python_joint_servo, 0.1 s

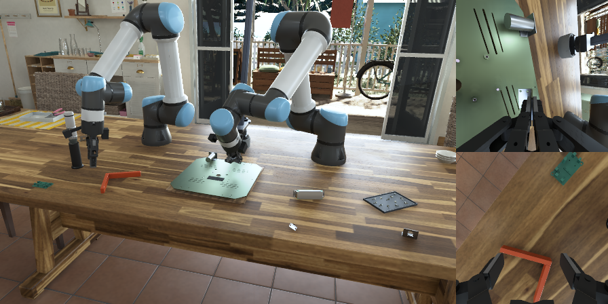R joints -14 9 123 140 93 35, 564 -421 860, 13 -9 -99, -75 -66 -4, 85. L joints 26 23 103 82 73 95, 328 65 847, -72 2 -69, -67 22 71, 1. Camera 1522 347 1338, -90 -24 -37, -26 96 1
right.servo_j([-0.244, 0.149, 2.147, 2.439, 1.621, 0.611])
right.gripper.move(0.085)
left.servo_j([0.448, 0.405, 1.799, 1.436, 1.274, 1.663])
left.gripper.move(0.001)

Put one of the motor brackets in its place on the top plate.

right.servo_j([-0.329, 0.212, 2.087, 2.406, 1.614, 0.385])
left.servo_j([0.490, 0.300, 1.926, 1.612, 1.331, 1.763])
left.gripper.move(0.000)
